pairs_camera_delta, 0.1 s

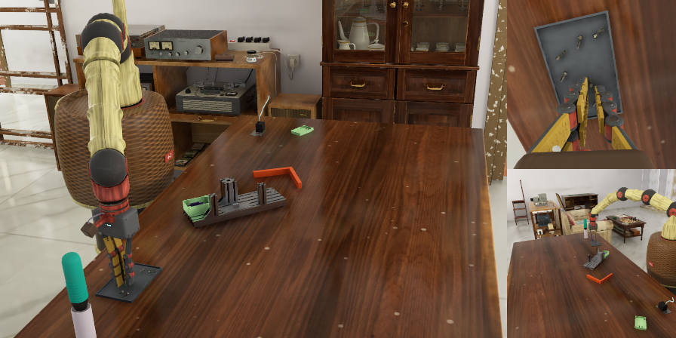R -299 251 1425, 5 92 40, 87 16 -47, 10. Base. Camera 809, -4 -92 -39

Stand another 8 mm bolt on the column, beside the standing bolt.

position x=+1 y=+2 z=+1 grip=+1 | base forward=+0 left=+0 turn_left=+0.0
